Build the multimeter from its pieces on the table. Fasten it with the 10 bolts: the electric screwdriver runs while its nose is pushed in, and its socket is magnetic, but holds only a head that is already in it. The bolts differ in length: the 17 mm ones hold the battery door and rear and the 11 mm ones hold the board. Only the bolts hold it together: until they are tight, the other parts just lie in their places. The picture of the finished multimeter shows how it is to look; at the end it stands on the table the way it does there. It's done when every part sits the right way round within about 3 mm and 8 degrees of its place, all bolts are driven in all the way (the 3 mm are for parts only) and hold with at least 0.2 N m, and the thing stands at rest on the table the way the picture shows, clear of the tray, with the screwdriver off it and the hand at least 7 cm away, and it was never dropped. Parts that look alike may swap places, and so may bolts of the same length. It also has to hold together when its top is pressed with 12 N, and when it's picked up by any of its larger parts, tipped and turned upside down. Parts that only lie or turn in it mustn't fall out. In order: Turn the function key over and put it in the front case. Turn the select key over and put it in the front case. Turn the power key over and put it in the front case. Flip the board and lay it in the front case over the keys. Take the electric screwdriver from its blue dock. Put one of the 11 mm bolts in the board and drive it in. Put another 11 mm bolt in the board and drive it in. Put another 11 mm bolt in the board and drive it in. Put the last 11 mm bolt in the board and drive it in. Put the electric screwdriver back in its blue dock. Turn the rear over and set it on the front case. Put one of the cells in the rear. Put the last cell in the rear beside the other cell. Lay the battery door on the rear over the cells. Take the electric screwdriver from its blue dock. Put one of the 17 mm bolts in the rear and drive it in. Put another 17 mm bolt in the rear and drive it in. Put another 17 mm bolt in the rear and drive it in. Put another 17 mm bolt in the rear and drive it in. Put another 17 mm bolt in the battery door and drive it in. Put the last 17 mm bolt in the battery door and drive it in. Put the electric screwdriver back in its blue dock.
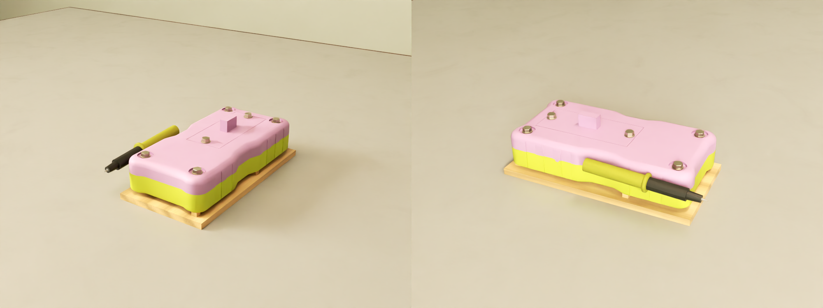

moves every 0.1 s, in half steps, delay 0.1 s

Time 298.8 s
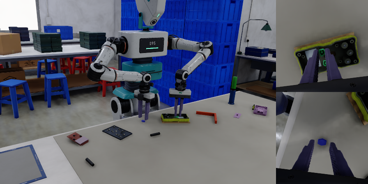C518 R512654601499600502576502435040e443574570 L564651606497600497400497505017e613549654

L500514500487500505500
L499516498493500503500
L499516498
L499514498
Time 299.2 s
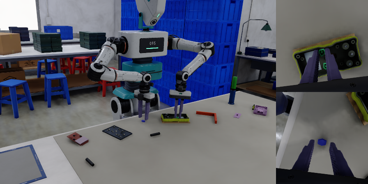C518 R512654601499600502576502435040e443574570 L564655606495599489400495506017e616551658

L500510500
L501506502
hold
L503502501
L501502504
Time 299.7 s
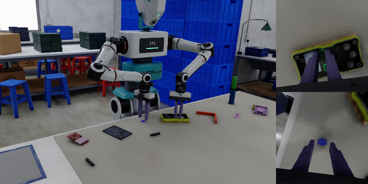C518 R512654601499600502576502435040e443574570 L564656605495599489400495506017e616552657

L501502504502500499500
L501502502507500497500
L500502500513500495500
L500502500515500494500
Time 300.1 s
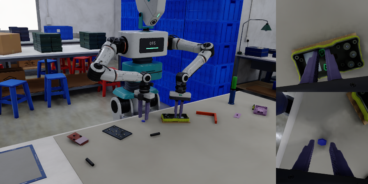C518 R512654601499600502576502435040e443574570 L564657606495599491400496506017e615552657

L499502498513500495500
L499500498509500495500
L499500498
L500500500502500499500
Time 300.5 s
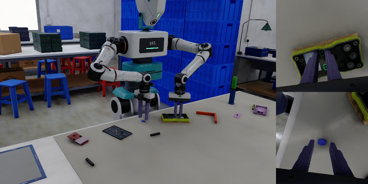C518 R512654601499600502576502435040e443574570 L564657606499600501400499506017e610553652

hold
hold
hold
hold
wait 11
